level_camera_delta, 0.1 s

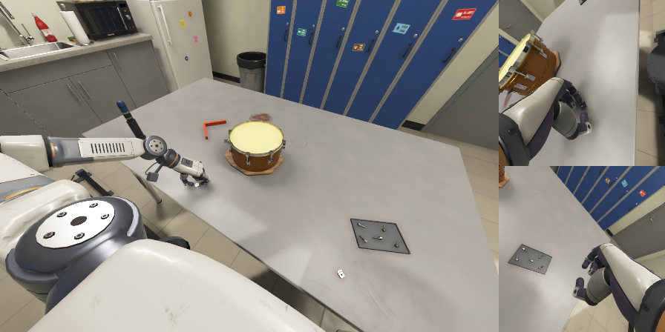R 511 289 95, 2 100 0, 30 -1 95, 11, tips 17 29 107, 17 66 108, 7 43 74, -10 40 66, -21 39 60. L -211 554 401, -1 100 0, -100 -1 -10, 13, tips 18 -27 107, 18 -67 108, 6 -44 74, -10 -40 66, -21 -39 59. Base. Head 32 48. Camera 553, 0 74 67, 100 0 0

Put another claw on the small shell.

R500500500500500500501t500500500i500500500m500500500r500500500l500500500 L500500500500500500493t500495500i500506500m500500500r500500500l499500499 B500500500
